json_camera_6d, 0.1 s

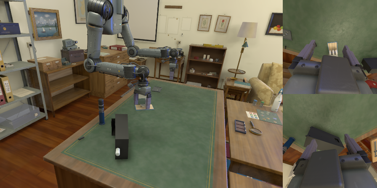R 3 68 1081, -5 96 27, 70 23 -68, 94. L 263 -155 1529, -5 92 40, -16 38 -91, 94. Base. Camera 750, 5 -92 -40
{"right": {"position": [0.003, 0.068, 1.081], "rotation": [0.714, -0.160, 0.681, 0.699, 0.226, -0.679], "gripper": 0.094}, "left": {"position": [0.263, -0.155, 1.529], "rotation": [0.987, 0.104, -0.124, -0.155, 0.384, -0.910], "gripper": 0.094}, "base": [0.000, 0.000, 0.000]}

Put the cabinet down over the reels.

{"right": {"position": [-0.031, 0.077, 1.073], "rotation": [0.515, -0.177, 0.839, 0.856, 0.165, -0.491], "gripper": 0.094}, "left": {"position": [0.263, -0.155, 1.529], "rotation": [0.987, 0.104, -0.124, -0.155, 0.385, -0.910], "gripper": 0.094}, "base": [0.000, 0.000, 0.000]}
